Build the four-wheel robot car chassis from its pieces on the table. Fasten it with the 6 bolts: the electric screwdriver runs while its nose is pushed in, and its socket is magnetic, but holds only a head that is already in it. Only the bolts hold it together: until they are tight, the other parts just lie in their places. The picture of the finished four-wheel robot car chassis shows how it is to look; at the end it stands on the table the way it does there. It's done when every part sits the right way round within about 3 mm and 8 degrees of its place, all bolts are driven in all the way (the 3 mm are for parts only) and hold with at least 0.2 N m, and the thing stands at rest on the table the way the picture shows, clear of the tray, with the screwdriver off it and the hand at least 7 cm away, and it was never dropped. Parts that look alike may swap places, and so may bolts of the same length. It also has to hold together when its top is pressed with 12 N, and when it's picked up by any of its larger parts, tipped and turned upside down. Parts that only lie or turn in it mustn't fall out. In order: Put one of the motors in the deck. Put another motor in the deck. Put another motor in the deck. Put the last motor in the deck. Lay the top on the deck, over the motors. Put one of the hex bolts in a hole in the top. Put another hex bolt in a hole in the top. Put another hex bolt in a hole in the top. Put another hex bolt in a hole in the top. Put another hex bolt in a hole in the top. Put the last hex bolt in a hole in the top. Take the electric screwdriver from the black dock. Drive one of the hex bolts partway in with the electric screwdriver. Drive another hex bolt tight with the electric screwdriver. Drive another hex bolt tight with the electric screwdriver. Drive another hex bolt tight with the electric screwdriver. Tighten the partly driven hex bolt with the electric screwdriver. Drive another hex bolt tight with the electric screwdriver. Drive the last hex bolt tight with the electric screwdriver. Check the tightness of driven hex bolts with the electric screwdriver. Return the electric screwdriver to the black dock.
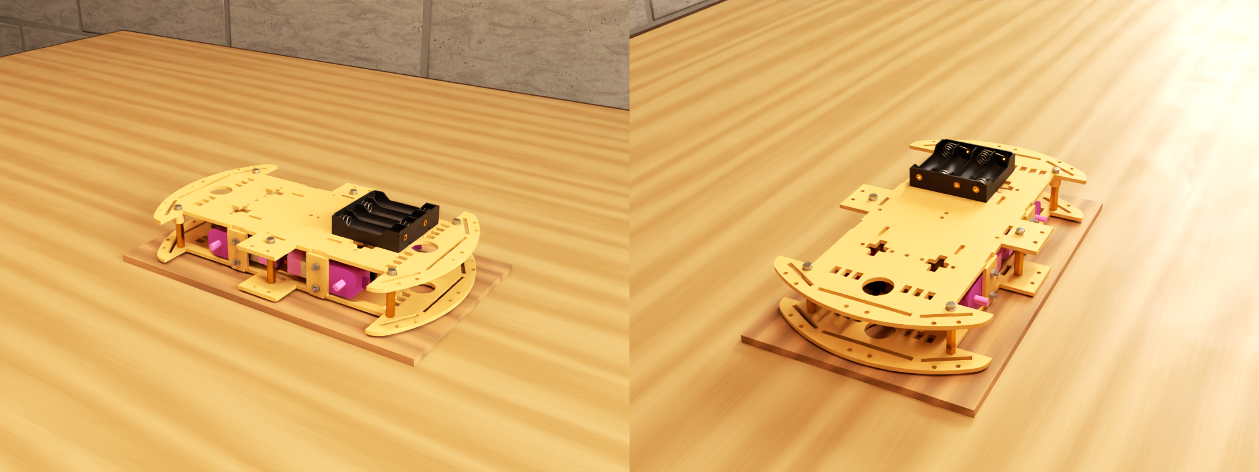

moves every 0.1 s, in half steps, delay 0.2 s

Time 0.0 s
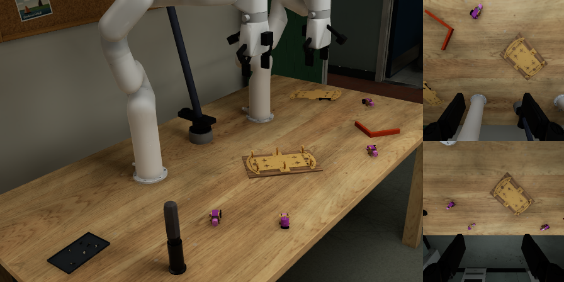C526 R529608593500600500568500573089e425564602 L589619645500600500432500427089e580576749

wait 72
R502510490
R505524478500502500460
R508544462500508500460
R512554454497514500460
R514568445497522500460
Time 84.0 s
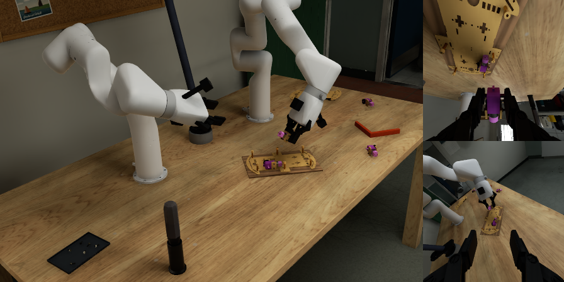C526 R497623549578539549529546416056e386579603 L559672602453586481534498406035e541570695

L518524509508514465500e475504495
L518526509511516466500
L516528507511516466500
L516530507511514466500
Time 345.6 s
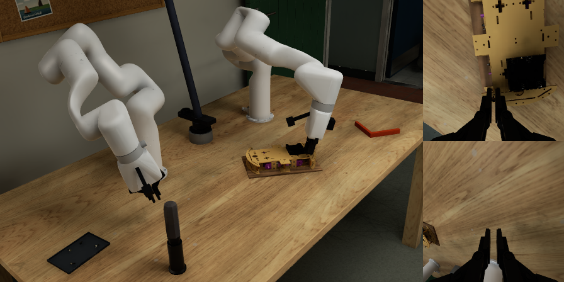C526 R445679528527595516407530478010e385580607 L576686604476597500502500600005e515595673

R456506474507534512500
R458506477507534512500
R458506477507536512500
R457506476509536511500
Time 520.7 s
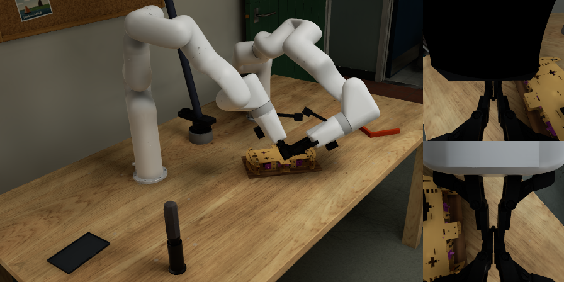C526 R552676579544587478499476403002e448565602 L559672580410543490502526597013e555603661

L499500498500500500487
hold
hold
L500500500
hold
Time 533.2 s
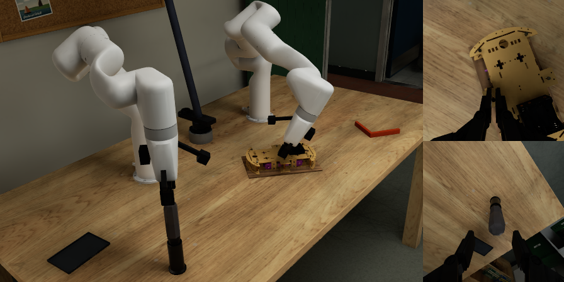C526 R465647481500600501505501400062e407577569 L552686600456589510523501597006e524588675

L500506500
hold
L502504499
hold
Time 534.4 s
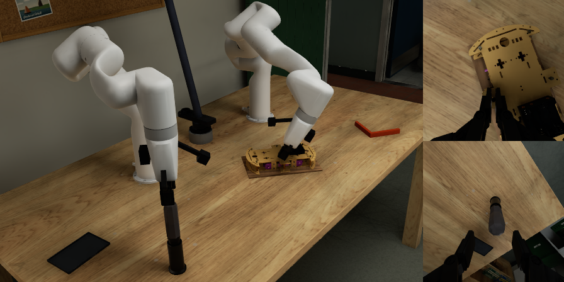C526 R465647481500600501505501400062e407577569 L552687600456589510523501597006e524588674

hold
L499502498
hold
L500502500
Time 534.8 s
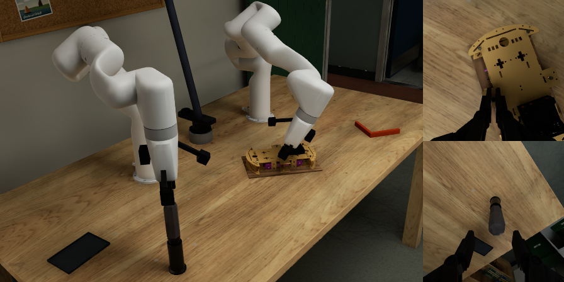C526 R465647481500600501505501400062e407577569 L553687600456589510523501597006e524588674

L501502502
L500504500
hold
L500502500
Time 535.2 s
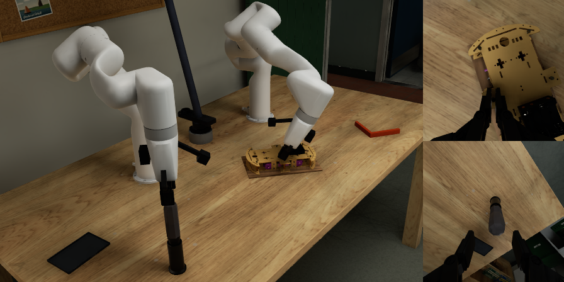C526 R465647481500600501505501400062e407577569 L553688600456589510523501597006e524588674

hold
L500502500
hold
hold
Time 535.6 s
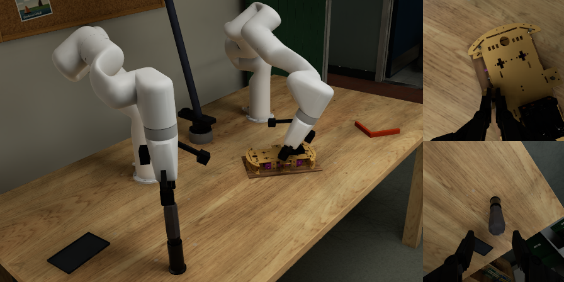C526 R465647481500600501505501400062e407577569 L553688600456589510523501597006e524589674

hold
hold
hold
hold
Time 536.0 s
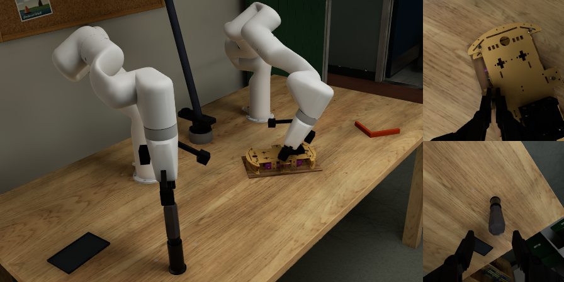C526 R465647481500600501505501400062e407577569 L552689600456589510523501597006e524589674

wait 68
R500506500500502500494
R502520496
R501536494500504500500
R501544494500504500500
R501544494500504500500
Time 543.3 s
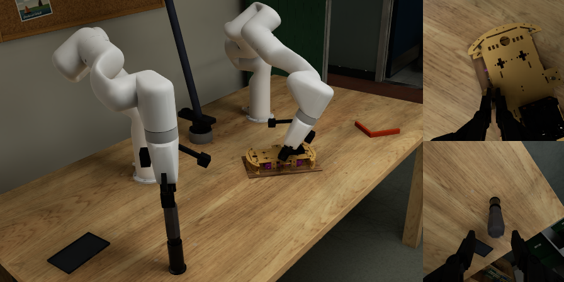C526 R466650480500600501503501400057e407578568 L552689600456589510523501597006e524589674

R502538499
R500532500
R500524500
R502518499
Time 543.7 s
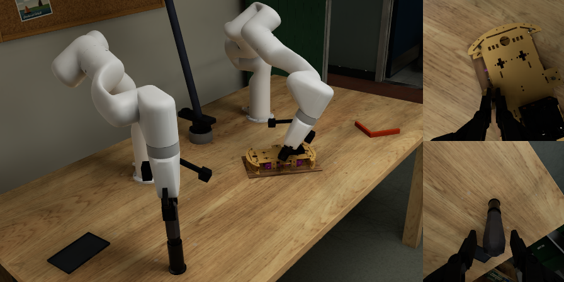C526 R466658480500600501501501400056e407579566 L552689600456589510523501597006e524589674

R499514498
R500512500
R499510498
R500506500
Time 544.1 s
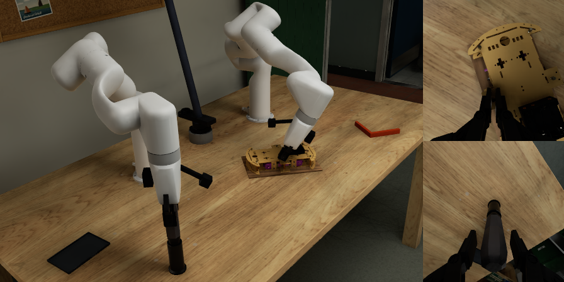C526 R466662479500600501501501400056e406581565 L552689600456589510523501597006e524589674

hold
hold
R500498500500502500460
R500500500500502500460
R500500500500500500460
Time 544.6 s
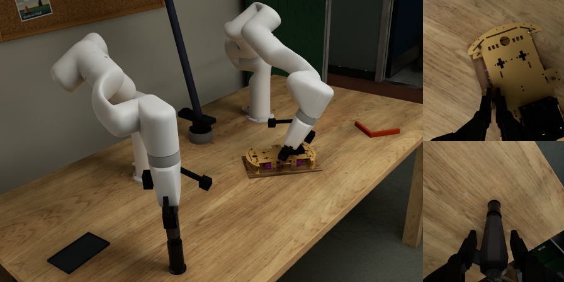C526 R466663479500600501501501400056e406581565 L552689600456589510523501597006e524589674

R500500500500500500460
R500500500500500500460
R500500500500500500466
hold
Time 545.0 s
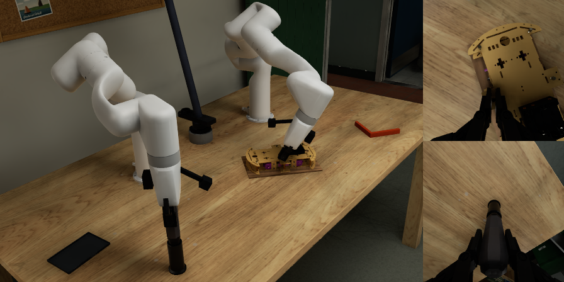C526 R466663479500600501500501400033e406581565 L552689600456589510523501597006e524589674

hold
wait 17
L500500500500500500514
R500490500 L500500500500500500505
R500476500
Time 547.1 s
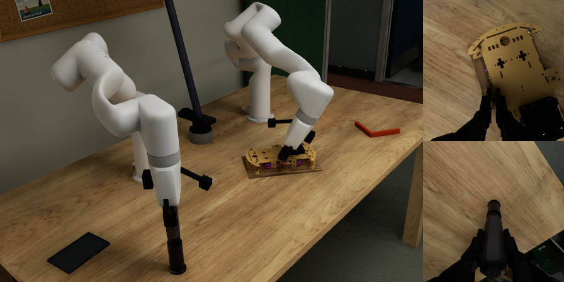C526 R466663479500600501501501400033e406581565 L552689600456589510523501597006e524589674

R500452500
R502434499
R502416499 L501484502e495498504
R503402500 L503464503500500500540
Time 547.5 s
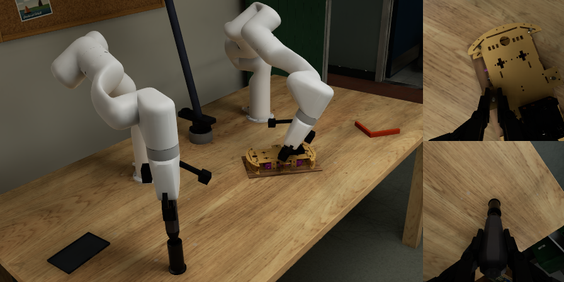C526 R466655479500600501501501400033e407579567 L552689600456589510523501597011e524589674

R505392503 L515456519500500500540
R511390514 L534460542500500500540
R522408539500504500500 L552468563500500500540
R536436569500508500500 L560472573500500500540e515466534
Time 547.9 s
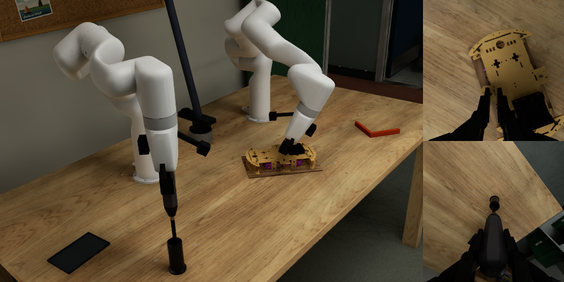C526 R467634481500600501501501400033e410576570 L556681605456589510523501597019e525584678

R549464592501514502500 L566476583502500499532
R551478597501518502500 L565476586
R551490600500520500500 L569476588e522470536
R550496599500520500500 L568476586501500502500
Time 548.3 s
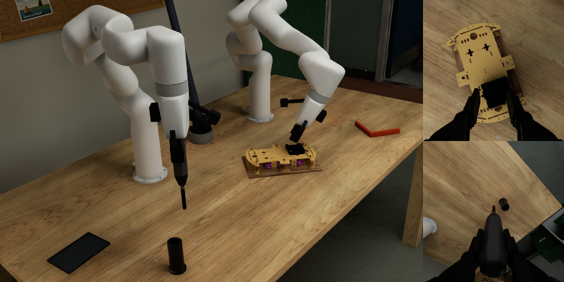C526 R475625498500600501491501400033e412569582 L569676621457590509523501597055e529577686

R551502600501520502500e472502526 L565476586
R551504600503520500500 L572474588e524480532
R550508596502522499500 L565476586
R553510596502522499500 L567474585
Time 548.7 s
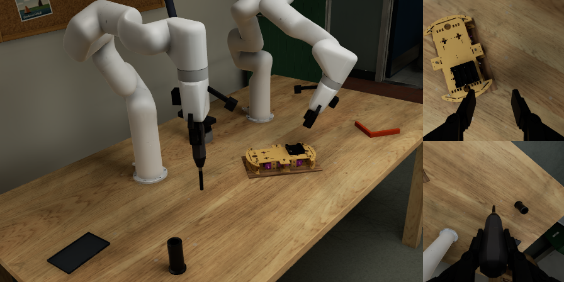C526 R486625518499600501477500403033e407569589 L584671639456589509522501597060e534571694

R554510598500520500500 L567476585e521488522
R550508596500520500500 L566476583
R550506596500520500500e497500505 L567476585
R552506595500520500500 L567478585
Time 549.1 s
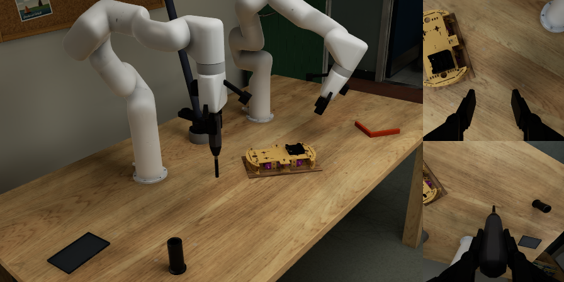C526 R497628539500600500462500408033e405569592 L597666657456589509523501597060e539569699

R552506595500520500500 L558480574
R554506598502520499500 L549482563
R551508600502520499500 L537484545
R551506600500520500500e521492503 L526490535
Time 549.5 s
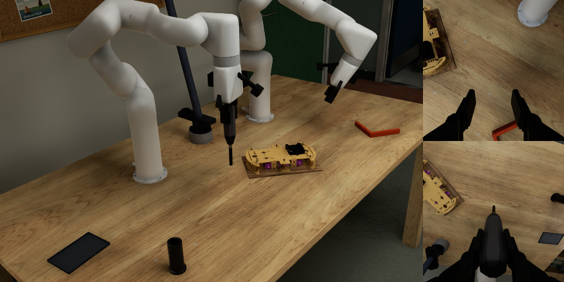C526 R508630559500600501449500414033e408568594 L610661673456589509523501597060e545567702

R550508599500520500500 L514496520
R547510598500520500500 L505498506
R547508596502518499500
R547508596500514500500
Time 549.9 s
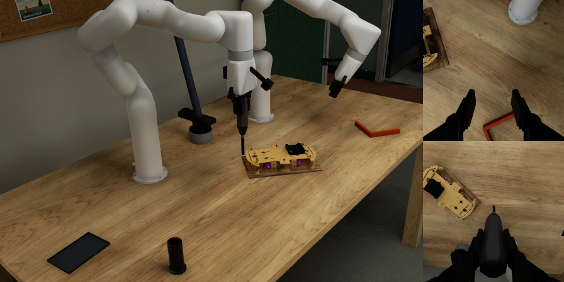C526 R519632580500600500436500423033e413566596 L614660678456589510523501597060e546567703

R542514579500510500500 L500500500
R535524565502506499500
R522532536
R510532518
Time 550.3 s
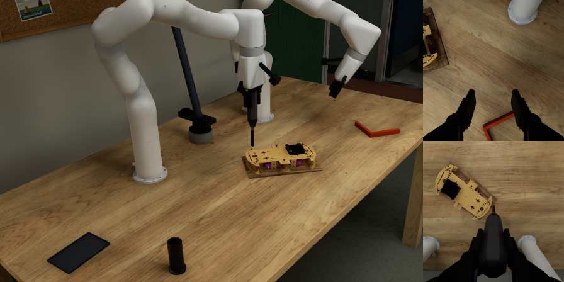C526 R527635596499600500430500428033e419565598 L614660678456589510523500597060e546567703

R504530505499500498500
R503526500
R502518499
R500514497
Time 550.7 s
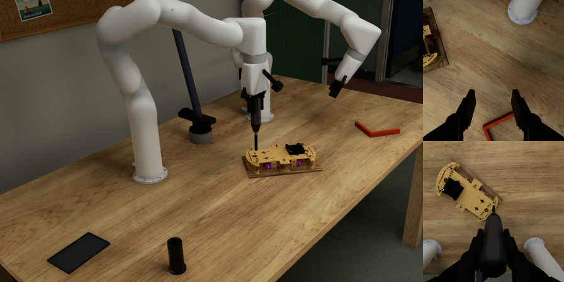C526 R529642600500600500430501429033e423564599 L614660678456589510523500597060e546567703

R500508497
R502506499
R500504500
hold
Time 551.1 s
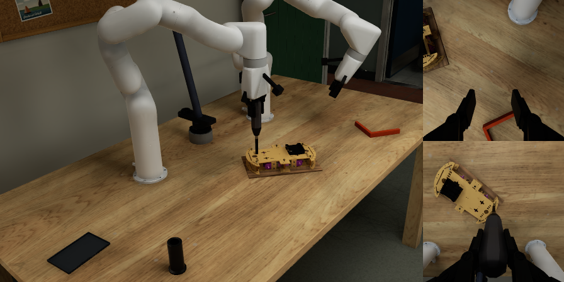C526 R529645599501600500430501429033e424564599 L614660678456589510523500597060e546567703

hold
hold
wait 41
R502506499
R502512499
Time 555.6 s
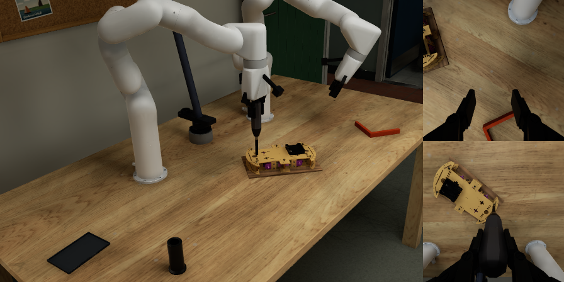C526 R529645600500600500430501429033e424564599 L614660678456589510523500597060e546567703

R502518499
R502514499
R499516498
R500516500
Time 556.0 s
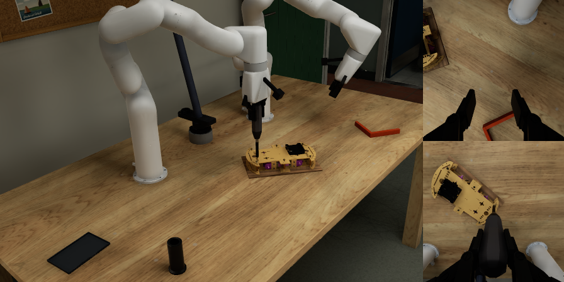C526 R529649599500600500430501429033e425564599 L614660678456589510523500597060e546567703

R500512500
hold
R500502500
hold
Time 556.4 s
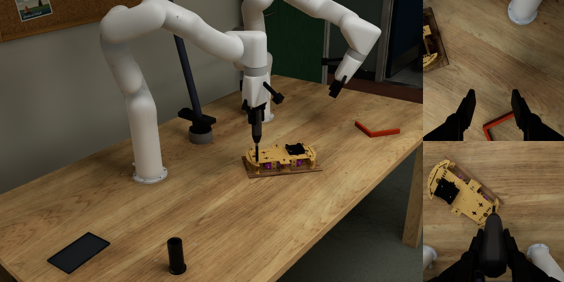C526 R529651599500600500430501429033e425564600 L614660678456589510523500597060e546567703

R500502500
R500504500
hold
hold
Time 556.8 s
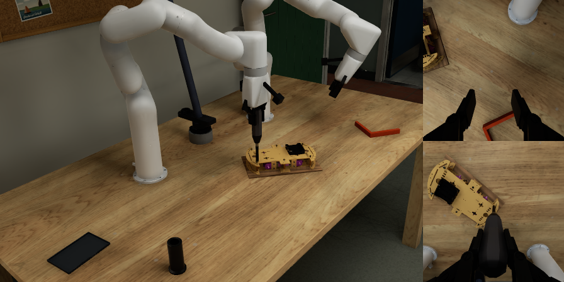C526 R529652599500600501430501429033e426564600 L614660678456589510523500597060e546567703

R498502501
hold
R500500500
hold
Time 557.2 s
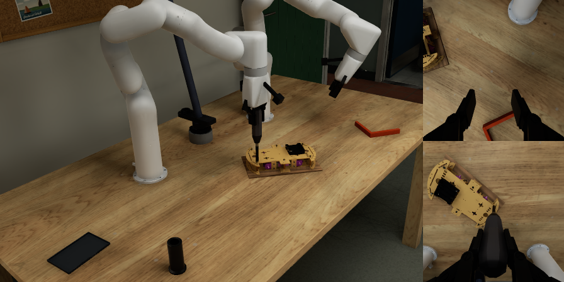C526 R529652599500600500430501429033e425564600 L614660678456589510523500597060e546567703

hold
hold
hold
hold
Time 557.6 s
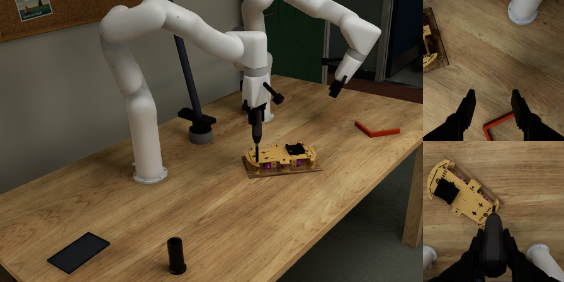C526 R529652599500600500430501429033e426564600 L614660678456589510523500597060e546567703

hold
hold
hold
hold
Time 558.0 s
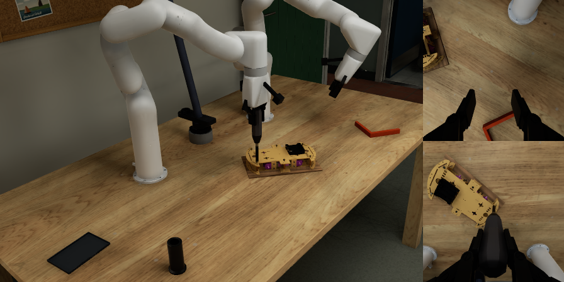C526 R529652599500600500430501429033e426564600 L614660678456589510523500597060e546567703

R498500501
hold
hold
hold
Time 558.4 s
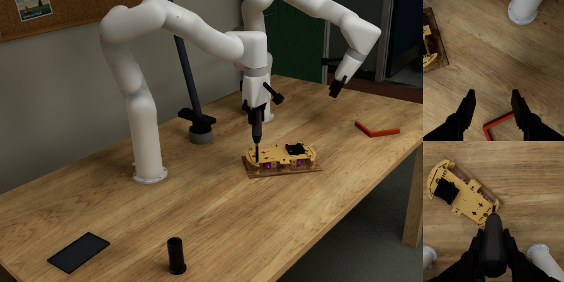C526 R529652599500600500430500429033e425564600 L614660678456589510523500597060e546567703

hold
hold
Re503498544
hold
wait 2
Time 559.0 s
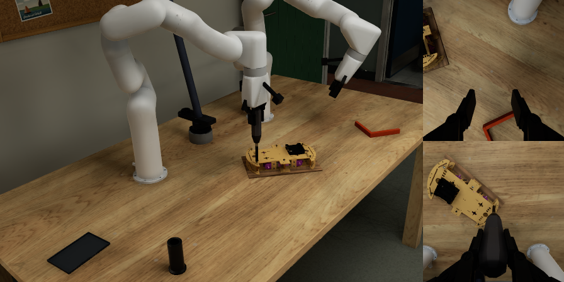C526 R529652600500600500430500429033e426563605 L614660678456589510523500597060e546567703

R500500497
R499502498
R499506498
hold
R500508500
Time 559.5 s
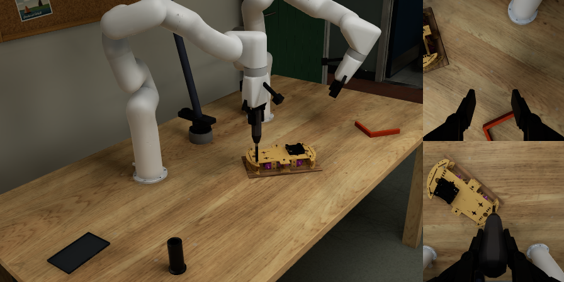C526 R529652599500600501430501429033e426563605 L614660678456589510523500597060e546567703

hold
R500508500
hold
R497508500
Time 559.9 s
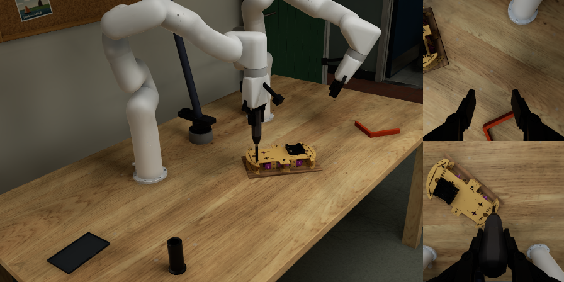C526 R529652599500600501430501429033e426563605 L614660678456589510523500597060e546567703

R496506501
hold
R497508500
hold
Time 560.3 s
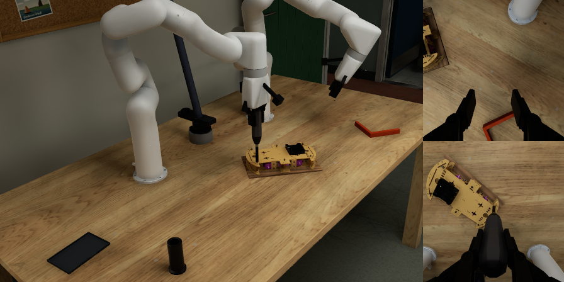C526 R529652599501600500430501429033e425563605 L614660678456589510523500597060e546567703

hold
R497508500
R497510500
hold
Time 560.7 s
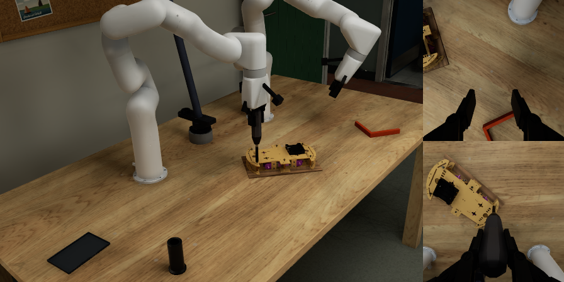C526 R529653599501600500430501429033e425564605 L614660678456589510523500597060e546567703

hold
hold
hold
hold
